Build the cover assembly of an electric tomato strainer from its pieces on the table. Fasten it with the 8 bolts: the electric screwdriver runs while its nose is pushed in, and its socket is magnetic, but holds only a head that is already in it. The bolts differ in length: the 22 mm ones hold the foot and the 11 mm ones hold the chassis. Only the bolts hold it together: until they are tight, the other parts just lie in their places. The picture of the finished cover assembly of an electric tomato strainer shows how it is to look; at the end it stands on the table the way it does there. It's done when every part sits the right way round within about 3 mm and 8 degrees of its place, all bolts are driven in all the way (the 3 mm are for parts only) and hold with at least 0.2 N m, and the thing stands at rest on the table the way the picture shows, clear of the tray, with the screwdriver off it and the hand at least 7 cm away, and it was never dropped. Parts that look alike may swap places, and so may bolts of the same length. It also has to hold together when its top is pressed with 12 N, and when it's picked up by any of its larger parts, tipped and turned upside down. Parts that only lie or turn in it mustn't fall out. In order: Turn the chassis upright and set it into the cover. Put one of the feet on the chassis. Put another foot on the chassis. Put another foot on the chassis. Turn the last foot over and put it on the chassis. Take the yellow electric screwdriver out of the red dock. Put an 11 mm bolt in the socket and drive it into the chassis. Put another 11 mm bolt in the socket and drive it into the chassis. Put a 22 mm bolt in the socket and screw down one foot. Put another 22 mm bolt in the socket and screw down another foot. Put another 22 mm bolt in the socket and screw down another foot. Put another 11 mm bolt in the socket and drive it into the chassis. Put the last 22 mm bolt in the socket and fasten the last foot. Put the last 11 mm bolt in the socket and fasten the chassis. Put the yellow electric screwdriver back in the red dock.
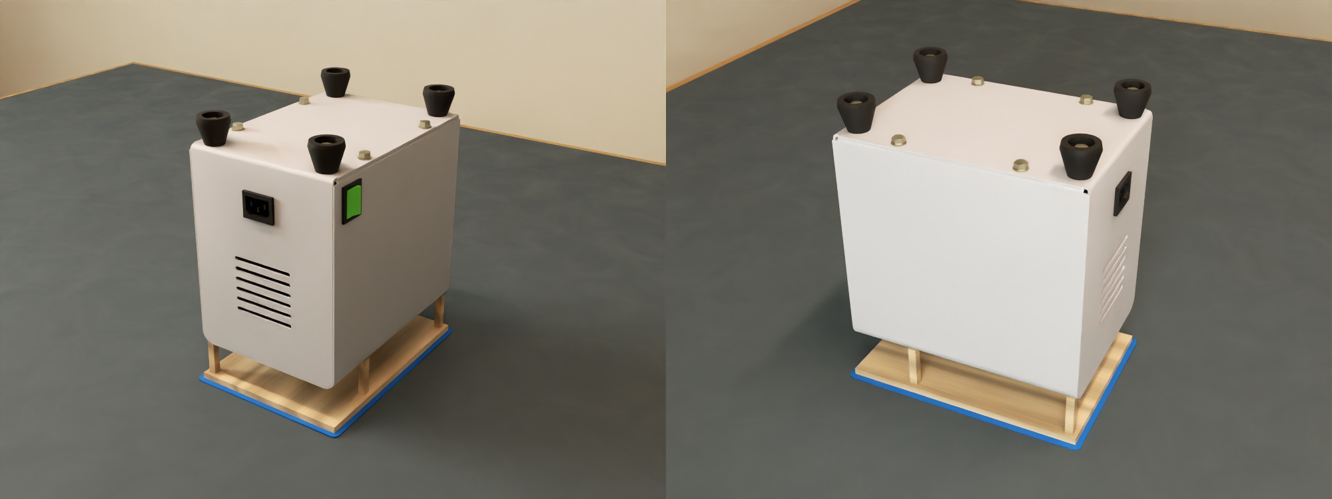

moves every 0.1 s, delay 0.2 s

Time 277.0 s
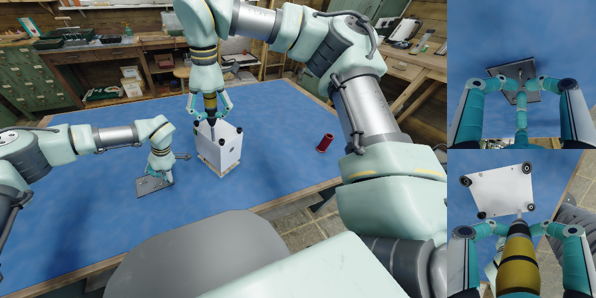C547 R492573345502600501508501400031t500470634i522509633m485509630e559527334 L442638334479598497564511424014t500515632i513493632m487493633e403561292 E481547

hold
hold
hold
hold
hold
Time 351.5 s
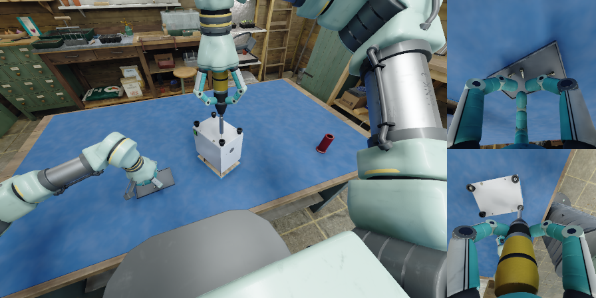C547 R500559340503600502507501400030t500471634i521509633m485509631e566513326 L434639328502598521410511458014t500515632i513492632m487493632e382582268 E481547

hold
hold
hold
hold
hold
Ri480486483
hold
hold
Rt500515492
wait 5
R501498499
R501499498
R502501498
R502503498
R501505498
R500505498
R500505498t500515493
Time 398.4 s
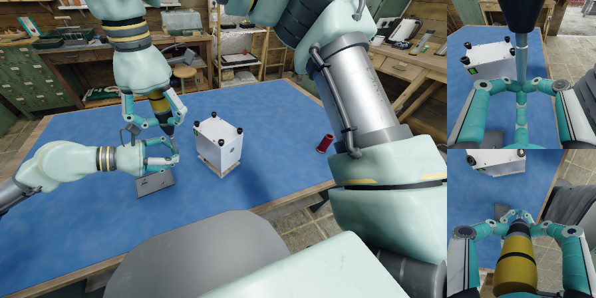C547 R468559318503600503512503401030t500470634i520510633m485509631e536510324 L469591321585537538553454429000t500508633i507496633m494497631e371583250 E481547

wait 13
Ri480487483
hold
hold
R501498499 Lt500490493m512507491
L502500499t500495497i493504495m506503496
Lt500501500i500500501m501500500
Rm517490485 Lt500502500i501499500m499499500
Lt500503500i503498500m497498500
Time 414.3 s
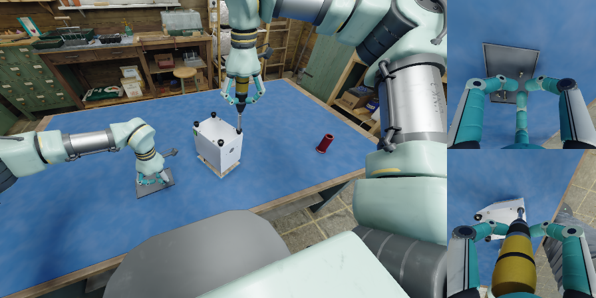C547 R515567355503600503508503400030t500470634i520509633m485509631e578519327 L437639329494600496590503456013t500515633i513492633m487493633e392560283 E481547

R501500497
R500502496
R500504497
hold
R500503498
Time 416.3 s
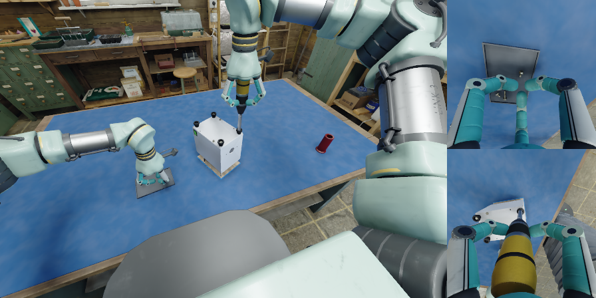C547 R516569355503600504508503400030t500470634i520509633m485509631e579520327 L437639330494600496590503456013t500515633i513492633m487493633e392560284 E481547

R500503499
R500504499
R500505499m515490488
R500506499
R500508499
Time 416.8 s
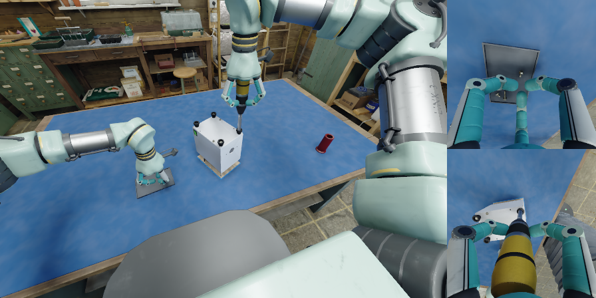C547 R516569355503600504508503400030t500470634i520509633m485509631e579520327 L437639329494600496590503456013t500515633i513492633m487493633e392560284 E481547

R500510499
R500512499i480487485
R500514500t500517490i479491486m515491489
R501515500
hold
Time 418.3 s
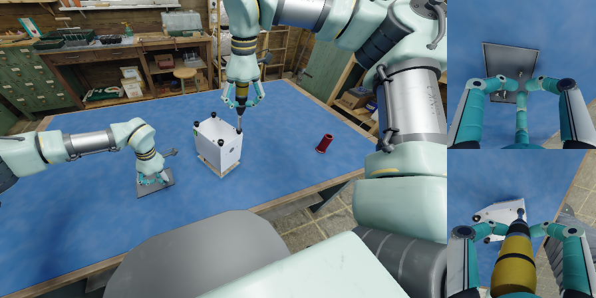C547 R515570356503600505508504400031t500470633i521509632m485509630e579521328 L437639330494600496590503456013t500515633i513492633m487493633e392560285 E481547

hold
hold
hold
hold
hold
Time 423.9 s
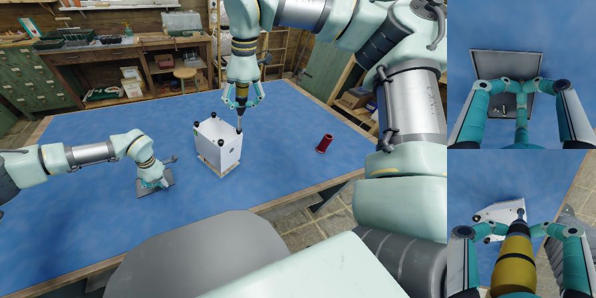C547 R515571356503600505508505400031t500470633i521509632m486510630e579522328 L436648330500600500586500448000t500509632i506496633m494497632e390567282 E481547

Li495504496
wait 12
Li495505496
hold
hold
hold
hold
hold
hold
hold
hold
hold
hold
R501511499 L500499500
R501509499 L500497500
R501506499 L500491500
R501502499 L500481499
R501497499 L502468497502500496500
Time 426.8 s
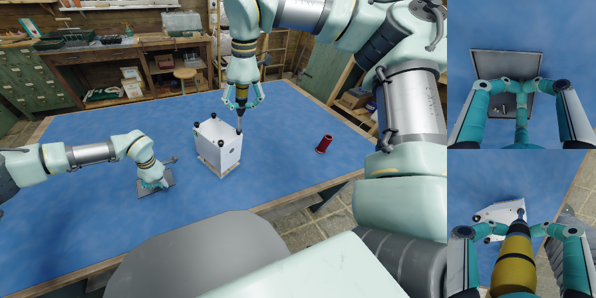C547 R515572356503600505508505400031t500470633i521509632m486510630e579522328 L436648330500600500586500449000t500509632i507496633m494497632e390565282 E481547

R501493498 L507455494505501489500
R501488498 L512447490509502479500
R500485497m515491489 L516445487513502471500
R498476496i480489486m516491488 L518449486516502465500
R495464493501497500500i481488485 L519454485517503462500
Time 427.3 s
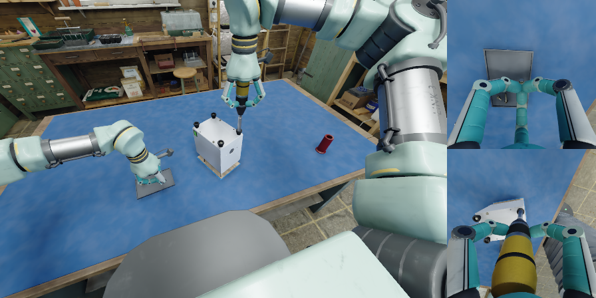C547 R516570355503600503508503400030t500470634i520510633m485509631e579520327 L439635328510599505585494448000t500509632i507496633m494497632e384559276 E481547

R489460487500489500500 L520460486518503461500
R479461480500477500500 L522463487519502461500
R471467475500467500500 L523465487519502461500
R467475472500460500500 L525465487519501461500i495505496
R467481472500458500500 L527464489519501462500
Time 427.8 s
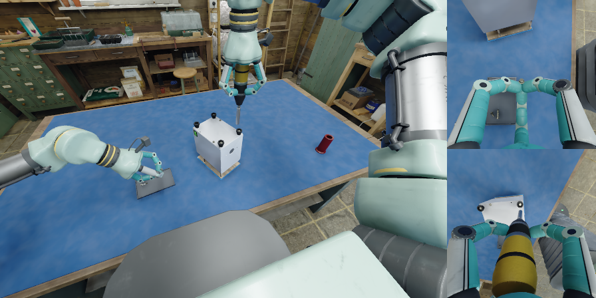C547 R513558352503600503519503402030t500470634i519511633m485509631e575513324 L449615323558577525572466439000t500509632i507496633m494497632e369569254 E481547

R468486472500457500500i481487485m517492487 L532463492518500465500
R469488473500457501500 L534465495515500471500
R470490473500457501500 L533471499510500480500
R469491472500458501500 L528478501506500488500
R468493472500458500500 L521485502
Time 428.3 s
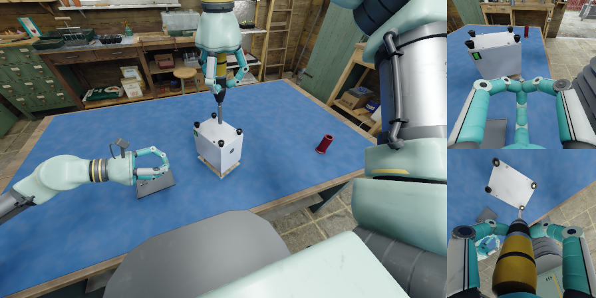C547 R499550341501600504571502430030t500470634i520511633m485509631e565506322 L461599320587530539549452427000t500509632i507496633m494497632e368587241 E481547

R466495470500458500500 L513492502
R463499468501459501500 L507496501
R464504469501465501500i481487485
R470512473501476501500
R480515481500486500500
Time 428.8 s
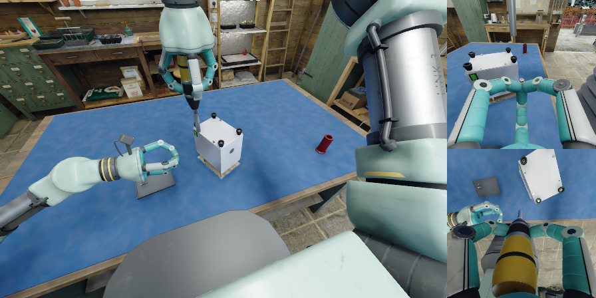C547 R484548329498600504599502484030t500470634i520510633m485509631e554503321 L469593321590519540544451425000t500509632i507496633m494497632e371590244 E481547

R489514488
R496508494m517492487
Ri481486485
R501500498500500501500
hold
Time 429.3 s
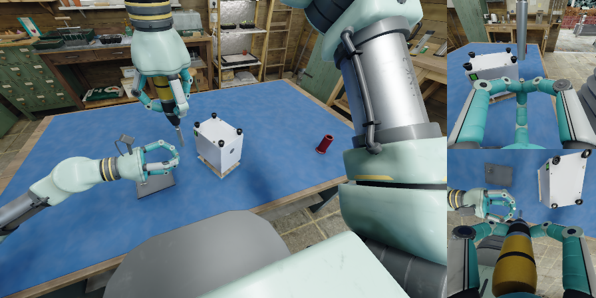C547 R475554322498600504600502507030t500470634i520510633m485509631e546505322 L469593321590519540544451425000t500509632i507496633m494497632e371591244 E481547

hold
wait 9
Ri481486485
Rm517493486
hold
hold
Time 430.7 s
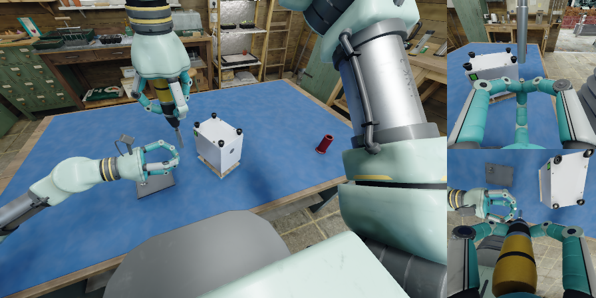C547 R475555321497600504600503507030t500470634i520510633m486509631e546505323 L469593321590519540544451425000t500509632i507496633m494497632e371591244 E481547

Rt500516491
R500499499
R498500498
R495504497
R492507495i481485484
R492509494
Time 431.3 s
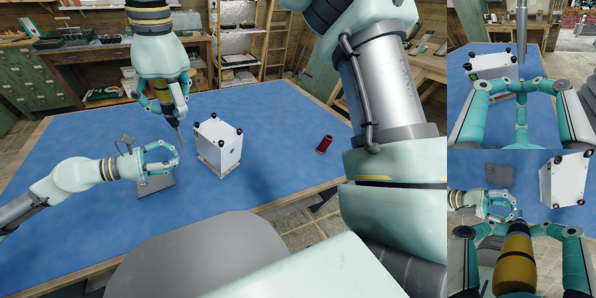C547 R474555321497600504600503507030t500470634i520510633m486510631e546506323 L469593321590519540544451425000t500509632i507496633m494497632e371591244 E481547

R493509494
R496508496500500501500
R498506497 L502498499
R500504498
hold
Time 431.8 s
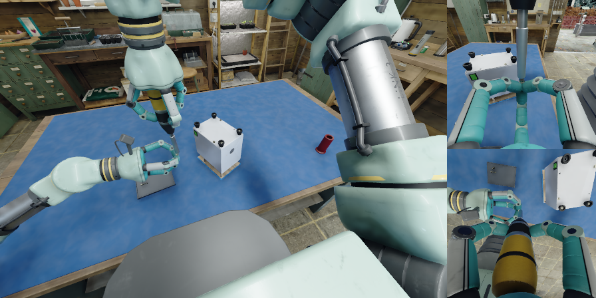C547 R471559320497600504600503507030t500470634i521510633m487510631e542508324 L469593321590519540544451425000t500509632i507496633m494497632e371591244 E481547

R501500499500506500500
R501500498500514500500
R501499498500520500500
R500499498500523501500
R500499498500524501500
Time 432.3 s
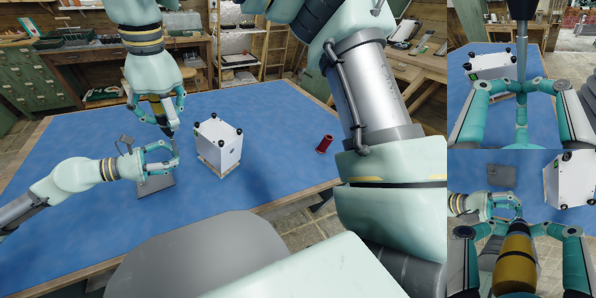C547 R471560319497600504600503501030t500470634i521510633m487510631e542509324 L469593321590519540544451425000t500509632i507496633m494497632e371591244 E481547

R500499498500524500500
R500499498500524500500
R500499498500523500500i480486484
R500499498500523500500
R500499498500523500500e495506501
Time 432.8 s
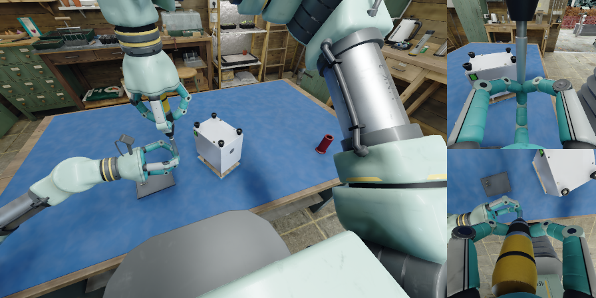C547 R470560319498600505595503467030t500470634i521509633m487510631e541509324 L469593321590519540544451425000t500509632i507496633m494497632e371591244 E481547

R500499498500524500500m516492486
R500499499500524501500
R500498499500524501500 L501497499
R500498499500524500500t500516492
R500498499500523500500
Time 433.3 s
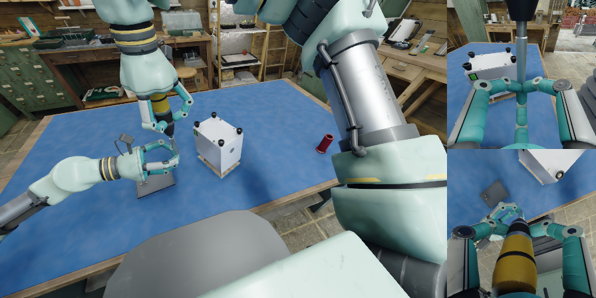C547 R470560318500600505578503437030t500470634i521509633m487510631e539509324 L469592321590519540544451425000t500509632i507496633m494497632e371590245 E481547

R500499499500523500500
R500499499500523500500
R500499499500524500500
R500499499500524500500
R500499499501524500500m516491487
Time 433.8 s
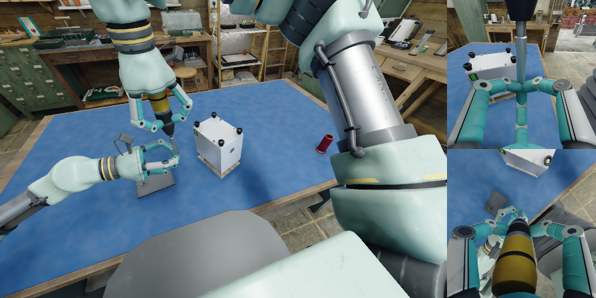C547 R469560319501600505552503415030t500470634i521509633m487510631e538509324 L469592321590519540544451425000t500509632i507496633m494497632e371590245 E481547

R500499499501524500500
R499499499500524500500
R500499500500523500500
R500499500500522500500
R501499500500512501500 Lt500497498
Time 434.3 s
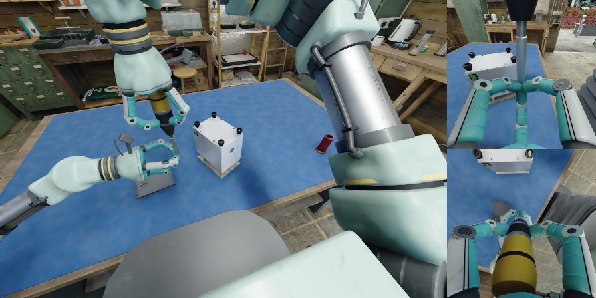C547 R468560319502600504519504402030t500470634i521509633m487510631e536510324 L469592321590519540544451425000t500509632i507496633m494497632e371590245 E481547

R502499499500500501500
R502499498500490501500
R503498498500486500500
R502497498500488500500
R502497499
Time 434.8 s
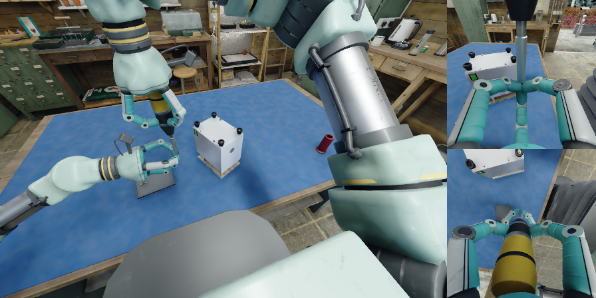C547 R468560319502600504506504400030t500470634i521509633m487510631e536510324 L469592321590519540544451425000t500509633i507496633m494497632e371590244 E481547

hold
Li494504495
hold
R501497499
hold
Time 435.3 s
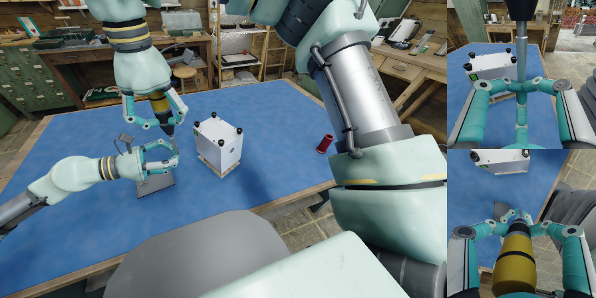C547 R468559319502600504516503401030t500470634i521509633m487510631e536510324 L469592321590519540544451425000t500509633i507496633m494497632e371590245 E481547

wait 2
R502498499
R502499499
R502500499
hold
R502500499501497500500
R502500499501490500500
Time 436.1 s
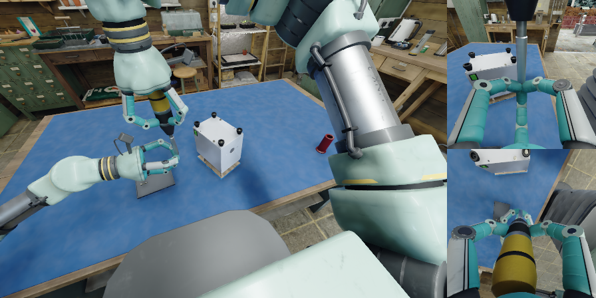C547 R468559319502600504516503401030t500470634i521509633m487510631e536510324 L469592321590519540544451425000t500509633i507496633m494497632e371590245 E481547

R503499499500483500500
R503499499500479500500
R503499499500477500500
R503498499501476500500
R503497499501476500500
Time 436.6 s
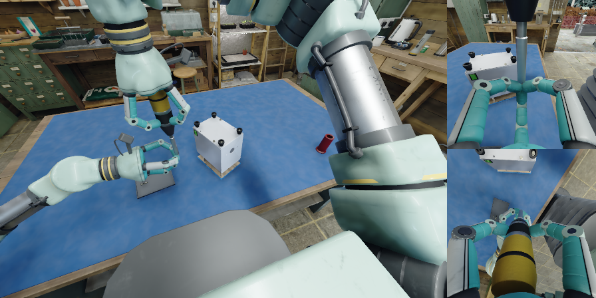C547 R469560319502600504531503405030t500470634i521509633m487510631e537509324 L469592321590519540544451425000t500509633i507496633m494497632e371590245 E481547

R503497499500476500500m515491486
R504498499500476500500
R504498499500477501500
R504498500501477501500
R504498500501477501500
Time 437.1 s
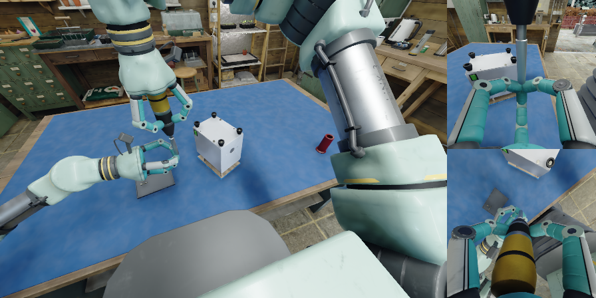C547 R469560318501600505562503422030t500470634i521509633m487510631e538509324 L469592321590519540544451425000t500509633i507496633m494497632e371590245 E481547

R504498500501476500500
R503498500500476500500
R503498500500476500500
R503498500500476500500
R503498499501477500500
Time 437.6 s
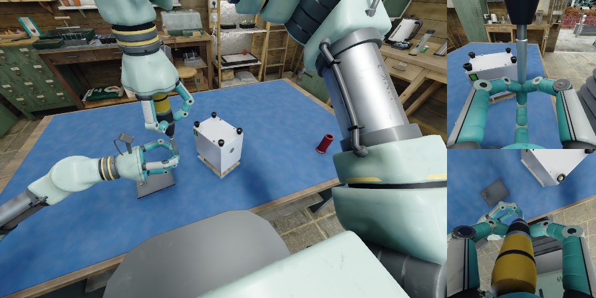C547 R470560319499600505585504448030t500470634i521509633m487510631e540509324 L469592321590519540544451425000t500509633i507496633m494497632e371590245 E481547

R503498499501477500500
R503498500500477500500
R503498501500476500500m515490487
R503498501500476500500i480486483
R502498501500476500500
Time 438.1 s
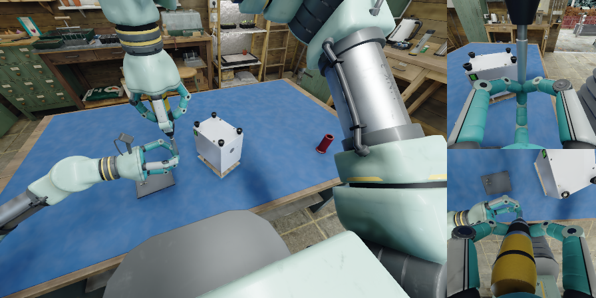C547 R470560319497600505598503480030t500470634i521509633m487510631e541508324 L469592321590519540544451425000t500509633i507496633m494497632e371590245 E481547

R502498501500482500500
R501497500500494500500
R501497499501506500500
R501497498501513500500
R501497498501513500500
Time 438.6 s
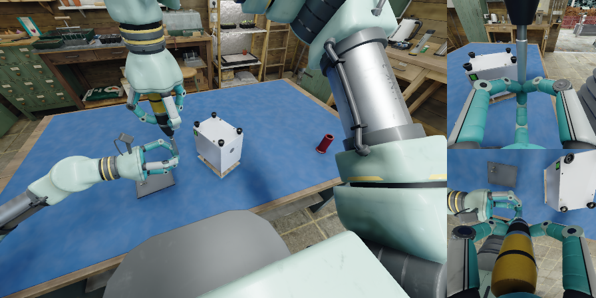C547 R471560320497600503600503508030t500469634i521509633m487509631e542509324 L469592321590519540544451425000t500509633i506496633m494497632e371590245 E481547

R502496499500509500500
R502496499
R502496499
hold
hold
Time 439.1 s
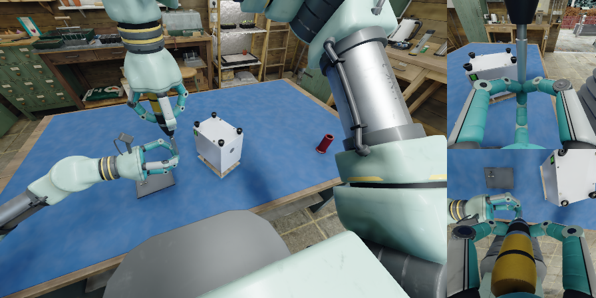C547 R471560320497600504600503494030t500469634i521509633m487509631e542508324 L469592321590519540544451425000t500509633i507496633m494497632e371590245 E481547

hold
hold
hold
hold
hold
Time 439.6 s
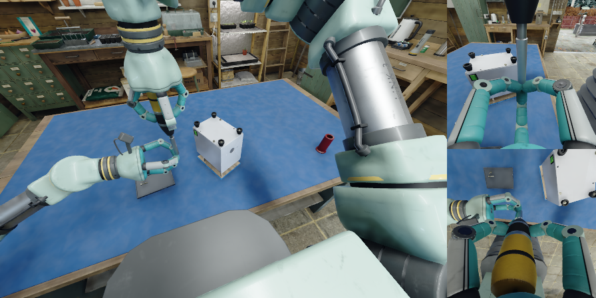C547 R471560319497600503600503494030t500469634i521509633m487509631e542508324 L469592321590519540544451425000t500509633i507496633m494497632e371590245 E481547

hold
hold
hold
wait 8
R502498499 Lt500497499i496502497m503501498
Rm514490487 Lt500499499i499501499m501500499
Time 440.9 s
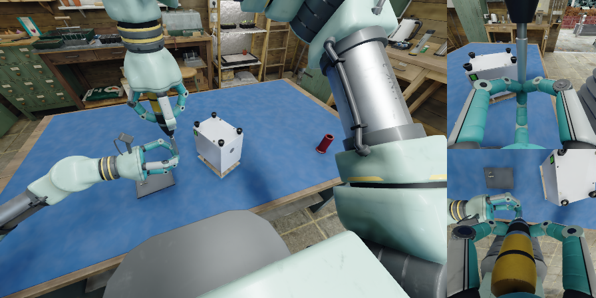C547 R471560319497600503600503494030t500469634i521509633m487509631e542508324 L469592321590519540544451425000t500509633i507496633m494497632e371590245 E481547

Lt500501500i501500500m499500500
Lt500503500i502499500m498499500
Lt500504500i504498500m496498500
Lt500505500i505497500m494496500
R501498499 Li504497500
